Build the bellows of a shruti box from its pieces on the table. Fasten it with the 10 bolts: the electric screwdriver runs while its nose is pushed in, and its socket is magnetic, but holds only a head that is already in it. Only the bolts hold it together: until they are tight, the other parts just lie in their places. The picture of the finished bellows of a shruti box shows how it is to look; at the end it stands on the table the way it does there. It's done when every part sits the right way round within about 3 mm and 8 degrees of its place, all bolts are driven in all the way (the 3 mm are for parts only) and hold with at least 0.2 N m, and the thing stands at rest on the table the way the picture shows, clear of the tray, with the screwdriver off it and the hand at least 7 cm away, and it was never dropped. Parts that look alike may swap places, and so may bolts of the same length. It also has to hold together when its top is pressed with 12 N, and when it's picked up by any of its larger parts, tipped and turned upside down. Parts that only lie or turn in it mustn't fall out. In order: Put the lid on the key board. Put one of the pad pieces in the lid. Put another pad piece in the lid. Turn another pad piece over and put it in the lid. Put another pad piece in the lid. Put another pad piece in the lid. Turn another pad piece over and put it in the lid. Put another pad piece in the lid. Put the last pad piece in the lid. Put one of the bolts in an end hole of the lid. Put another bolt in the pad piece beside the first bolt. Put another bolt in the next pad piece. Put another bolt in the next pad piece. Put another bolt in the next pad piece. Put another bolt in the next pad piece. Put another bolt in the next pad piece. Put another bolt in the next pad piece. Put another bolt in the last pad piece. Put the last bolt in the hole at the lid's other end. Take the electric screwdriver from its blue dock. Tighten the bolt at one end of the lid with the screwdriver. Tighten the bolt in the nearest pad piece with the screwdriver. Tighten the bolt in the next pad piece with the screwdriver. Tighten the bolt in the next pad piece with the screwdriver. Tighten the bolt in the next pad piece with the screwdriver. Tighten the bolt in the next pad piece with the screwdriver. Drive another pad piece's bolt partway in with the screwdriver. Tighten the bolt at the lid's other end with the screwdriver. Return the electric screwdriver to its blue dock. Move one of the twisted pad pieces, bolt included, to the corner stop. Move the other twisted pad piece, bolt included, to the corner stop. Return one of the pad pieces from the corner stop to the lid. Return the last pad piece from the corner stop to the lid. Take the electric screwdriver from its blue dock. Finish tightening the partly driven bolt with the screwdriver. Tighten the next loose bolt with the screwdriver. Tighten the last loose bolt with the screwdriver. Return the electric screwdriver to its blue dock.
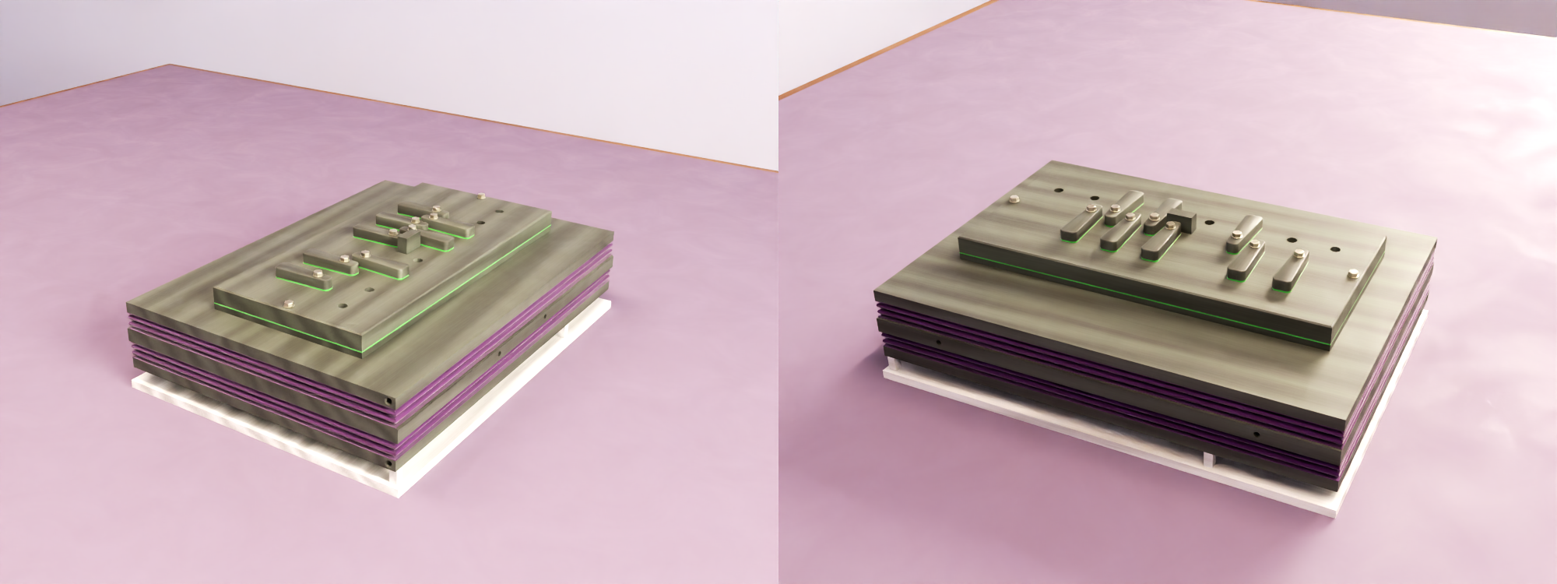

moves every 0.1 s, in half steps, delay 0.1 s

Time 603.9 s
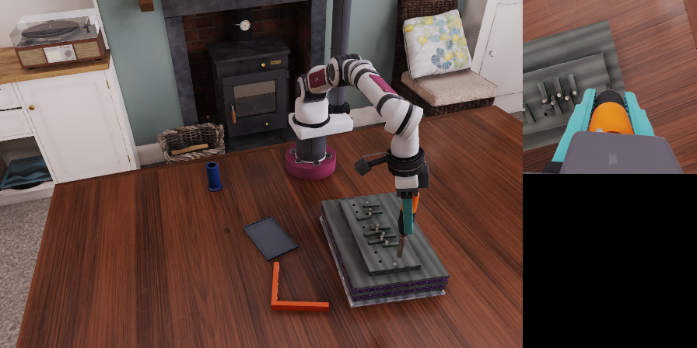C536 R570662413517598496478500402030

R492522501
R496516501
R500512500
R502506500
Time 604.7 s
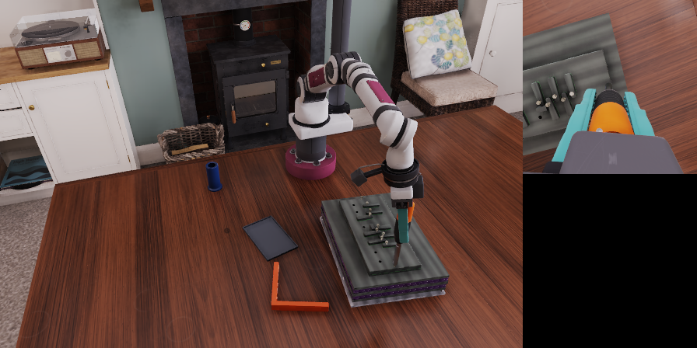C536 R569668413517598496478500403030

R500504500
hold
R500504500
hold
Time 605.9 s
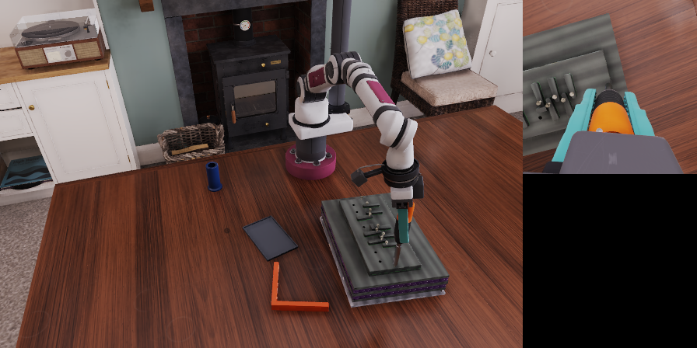C536 R569667413517598496478500402030

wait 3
R500502500
R500504500
R500506500
R498508500
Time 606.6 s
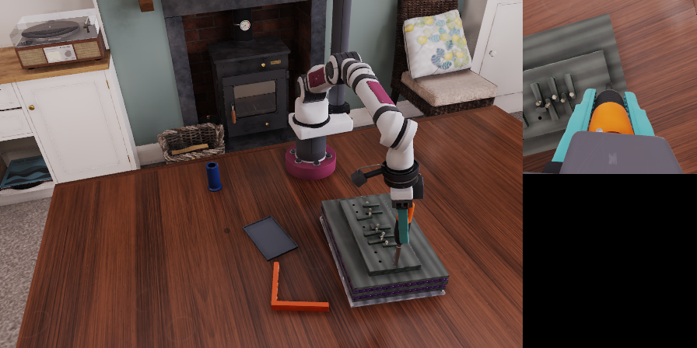C536 R569668413517598496478500402030

R498512502
R500512502
R500510500
R500510500
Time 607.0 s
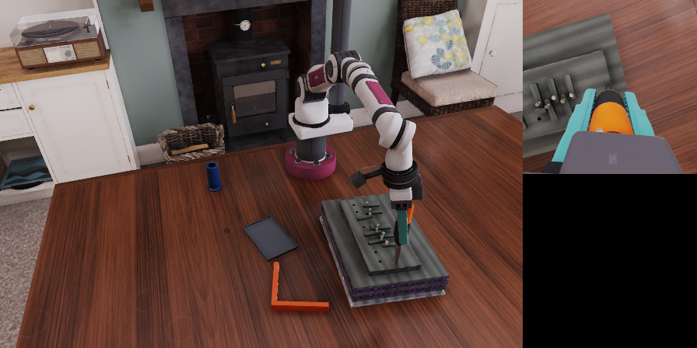C536 R569669414517598496478500403030

hold
R500510500
hold
hold
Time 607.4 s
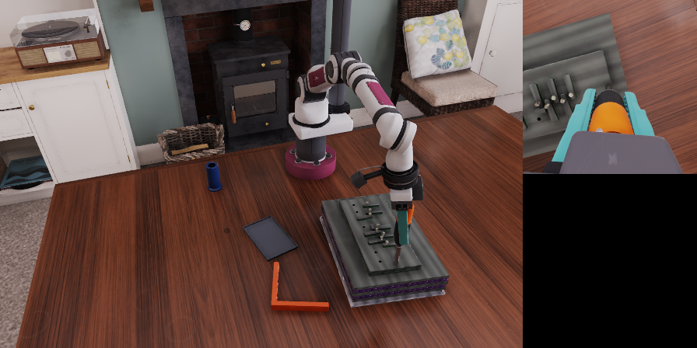C536 R569669414517598496478500403030

hold
R500508498
R500510498
hold
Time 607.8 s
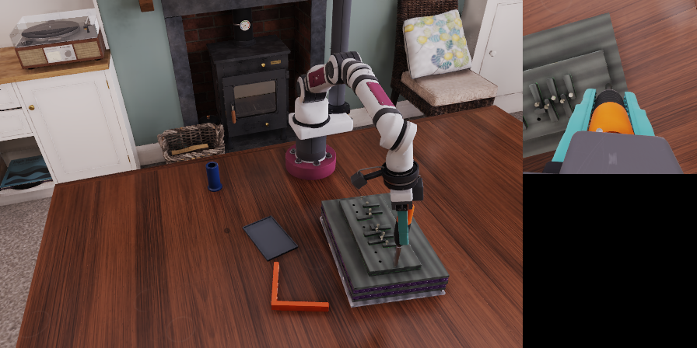C536 R569669413517598496478500403030

hold
hold
R498510500
hold
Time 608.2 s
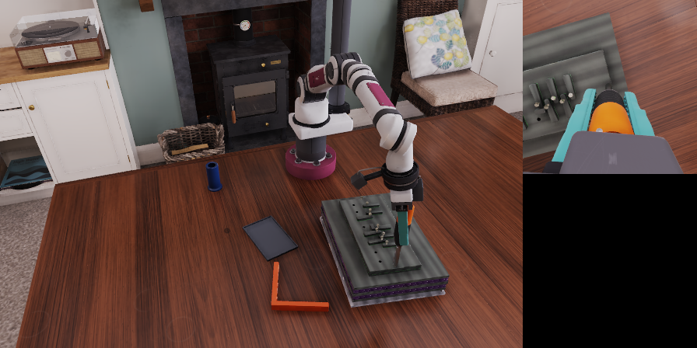C536 R569669414517598496478500403030

hold
hold
R500508500
hold
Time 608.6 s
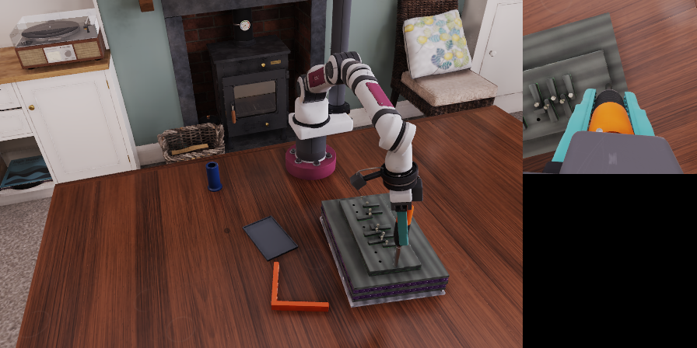C536 R569669414518598496478500402030

R500510500
hold
hold
R500510500
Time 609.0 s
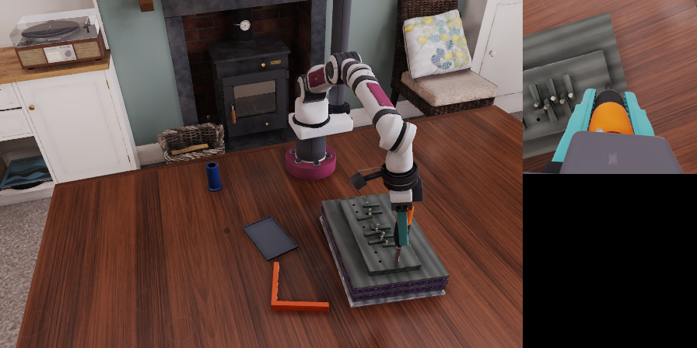C536 R569669414517598496478500402030

hold
R500510500
hold
R500510500
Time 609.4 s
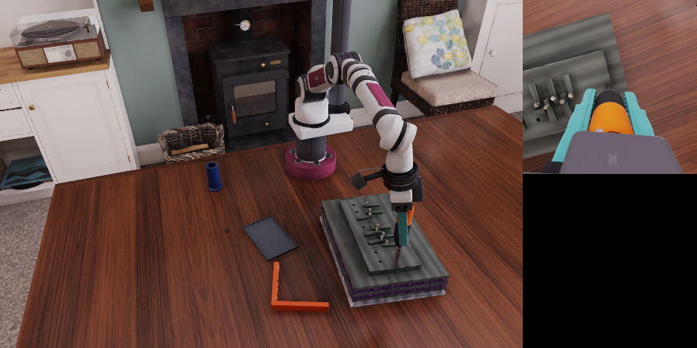C536 R569670414517598496478500402030

hold
hold
R498510500
hold
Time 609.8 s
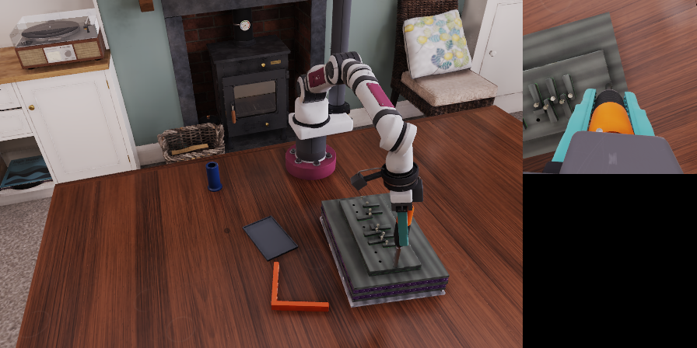C536 R569670414517598496478500402030

hold
hold
R500510500
hold
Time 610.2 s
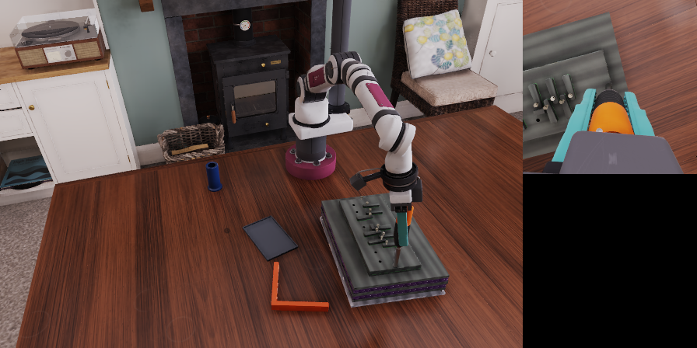C536 R569670414518598496478500402030

hold
hold
hold
R500508500
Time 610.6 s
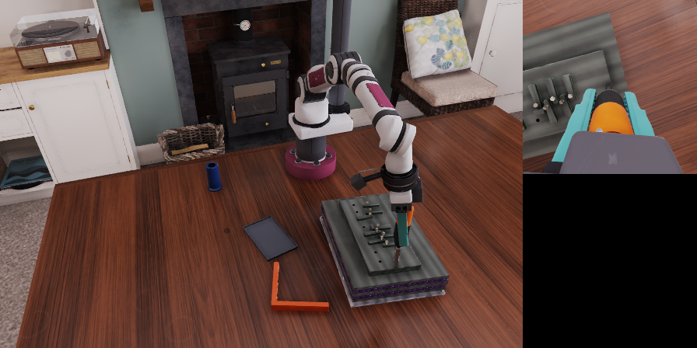C536 R569670414517598496478500402030

hold
R500510500
hold
hold
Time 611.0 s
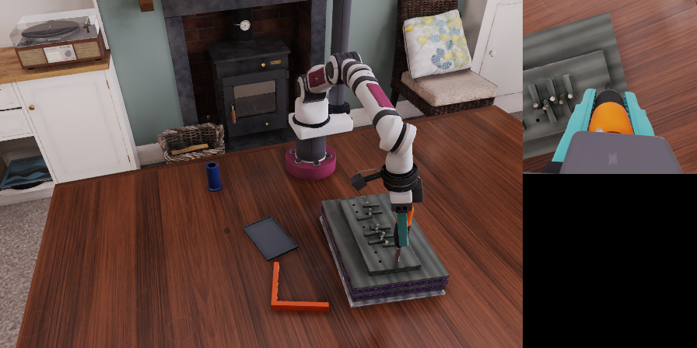C536 R569670414517598496478500402030

hold
hold
R500510500
hold
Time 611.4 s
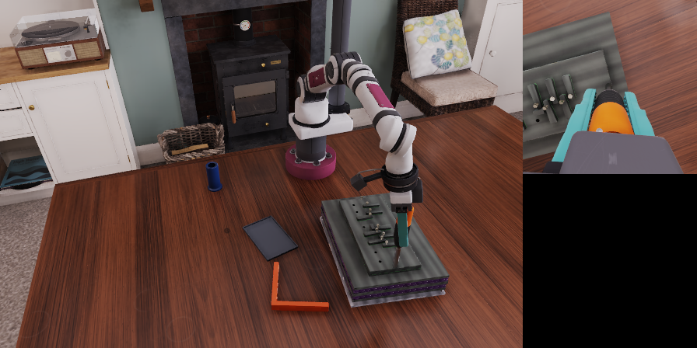C536 R569670414517598496478500402030

hold
hold
hold
R500506500
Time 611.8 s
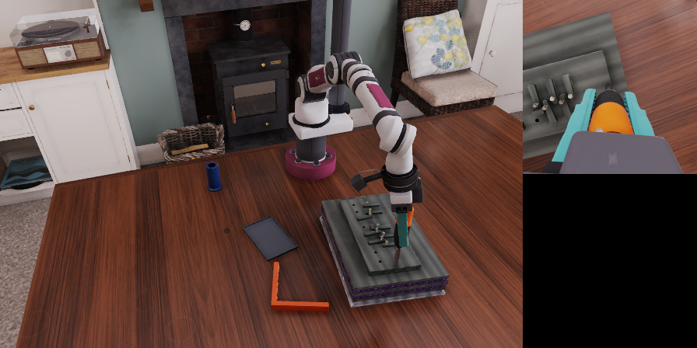C536 R569670414517598496479500402030

R500500500
R498498500
R498498500
hold
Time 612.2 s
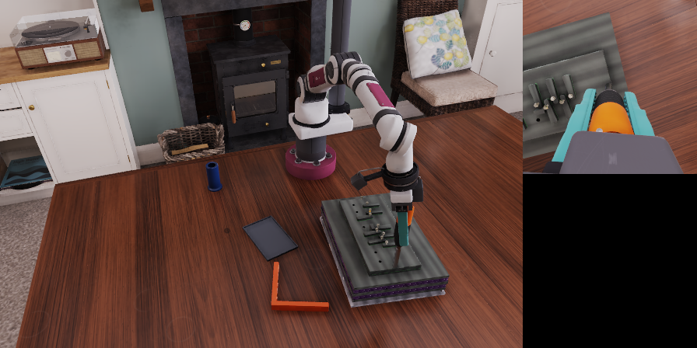C536 R569669414518598496478500402030

R500500500
hold
hold
hold
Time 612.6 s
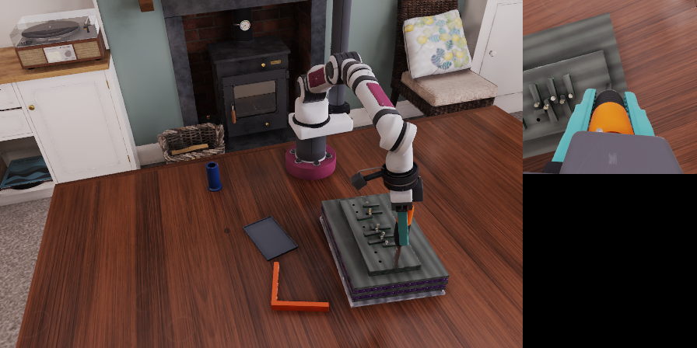C536 R569669414517598496478500402030

hold
hold
hold
hold
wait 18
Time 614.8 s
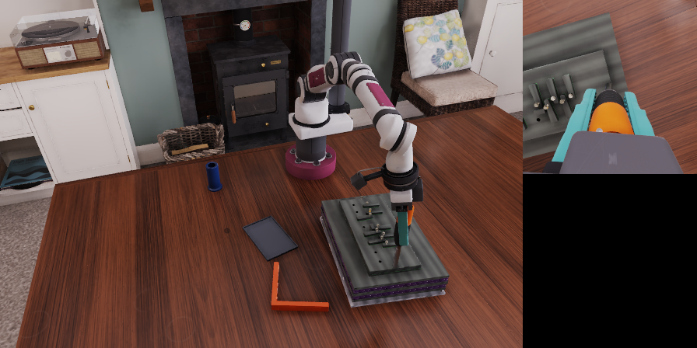C536 R569669414517598496478500402030

hold
R498492500
R498484500
R501472504
R503466508
R503474518
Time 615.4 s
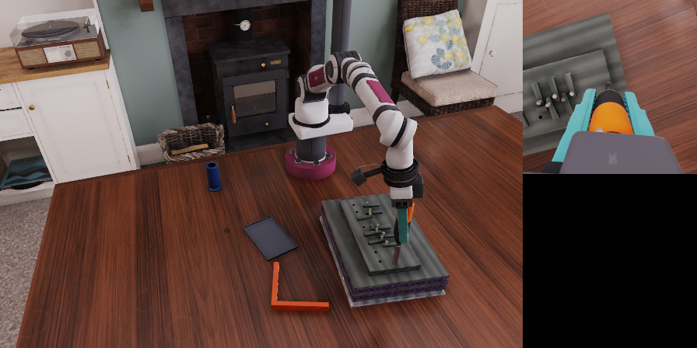C536 R569665414517598496478500403030

R499488533
R496496541
R495496545
R495498545
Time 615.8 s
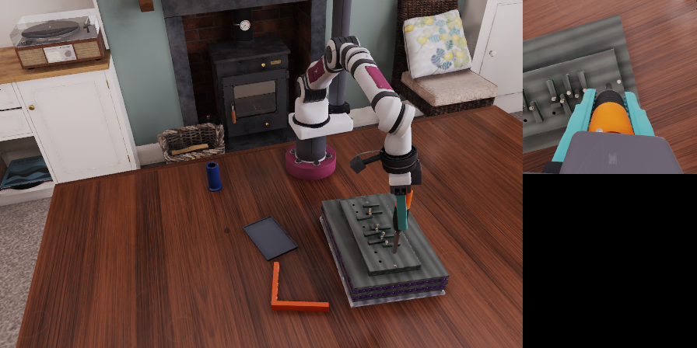C536 R569663421517598496478499403030

R497500543
R497500533
R497502521
R500506510
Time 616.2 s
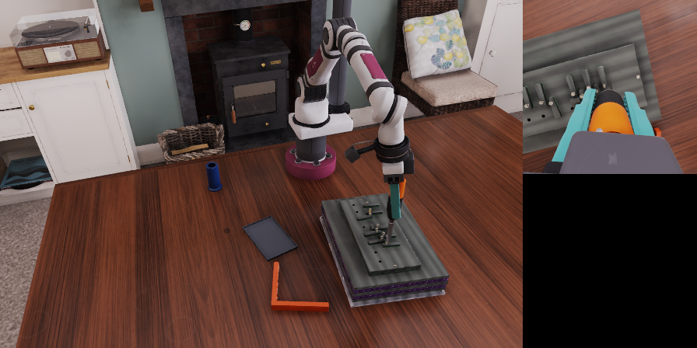C536 R568663429517598496478500403030

R501506504
R500506500
R500506498
R500506500
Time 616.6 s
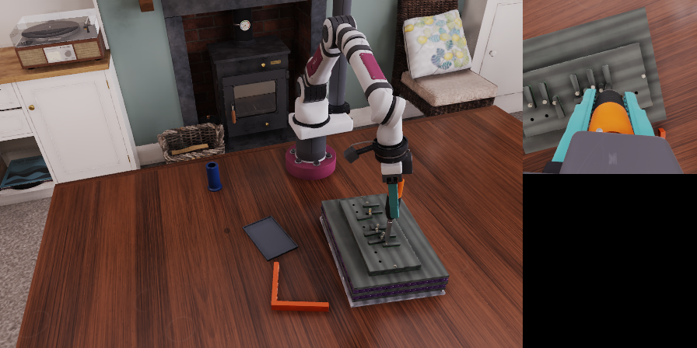C536 R568665430517598496478500402030

R502504500
R500506500
R500508500
R498508500
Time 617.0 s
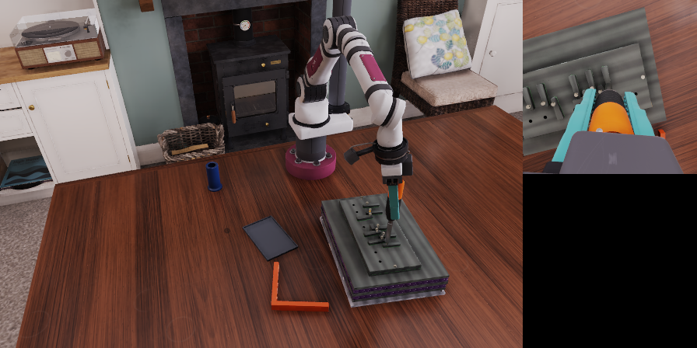C536 R568665430517598496478500403030

R500508500
hold
hold
R500504502
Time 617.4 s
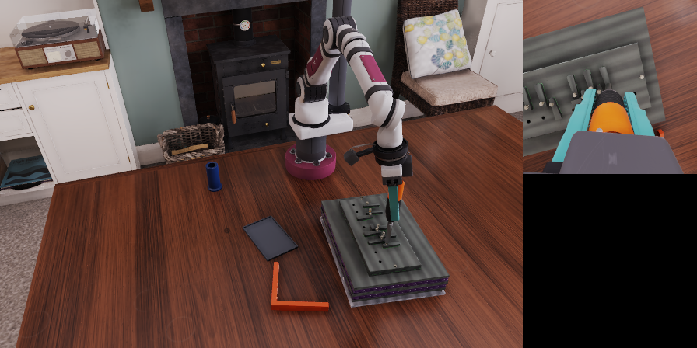C536 R568666429517598495478499403030

R500502502
R500500502
R500500502
hold
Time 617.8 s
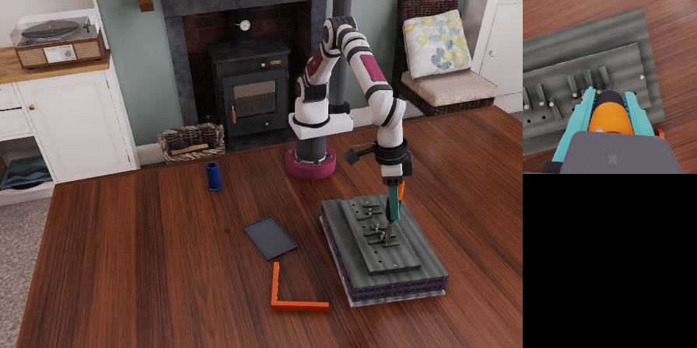C536 R568665429517598496478500403030

hold
hold
hold
hold
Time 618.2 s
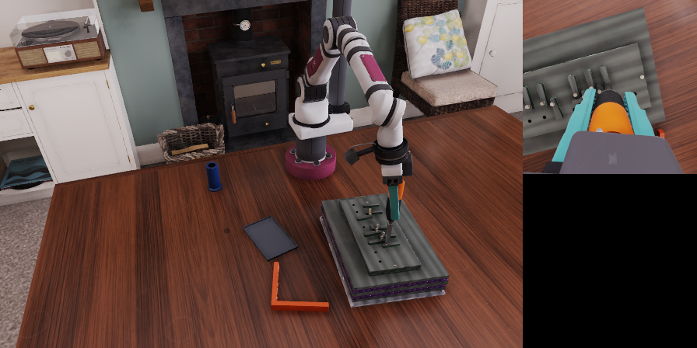C536 R568665429517598496478500403030

hold
R500500502
hold
R500498500
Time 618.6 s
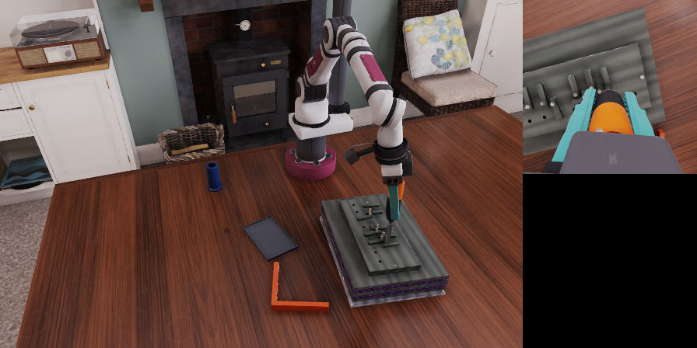C536 R568665429517598496478500403030

R498494498
hold
R500498502
R502502502
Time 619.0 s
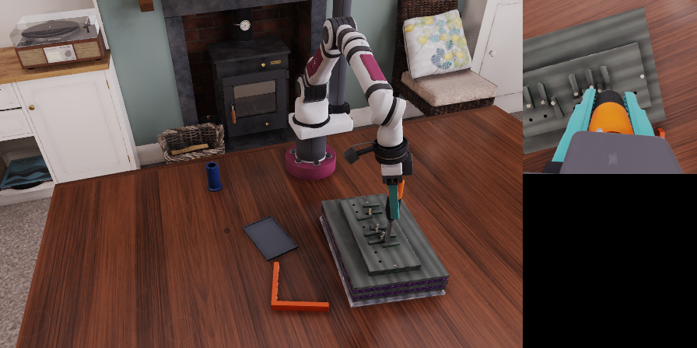C536 R568665429517598496478500403030

R502504500
R500504500
R498504502
R498506502
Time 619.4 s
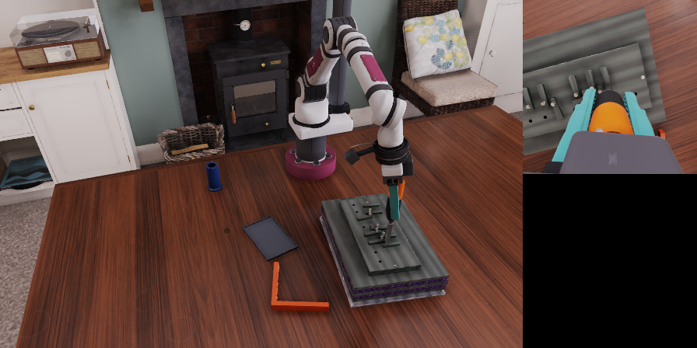C536 R568665429517598496478500403030

R500508500
R500510500
R498508500
hold
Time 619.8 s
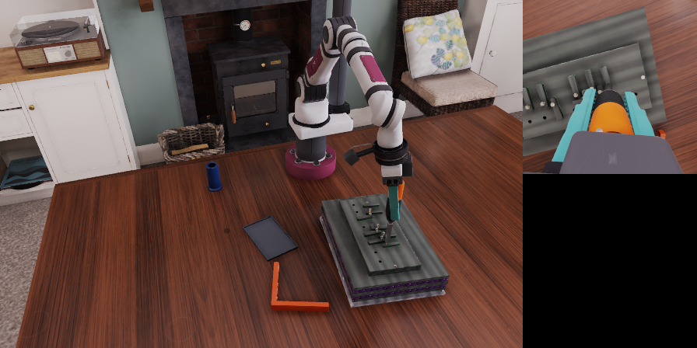C536 R568666429517598496478500403030

hold
hold
R498502500
R498500500
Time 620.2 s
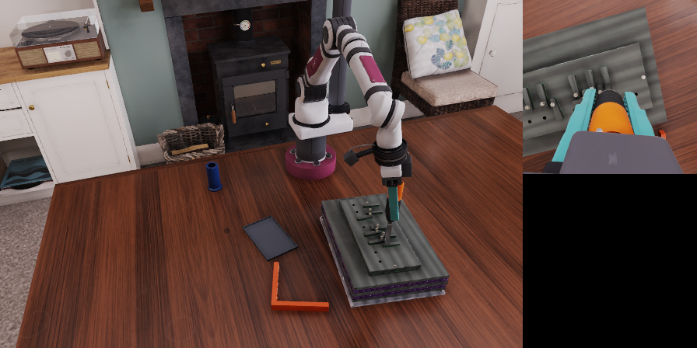C536 R568666429518598496478500403030

R500498500
R500498500
hold
hold
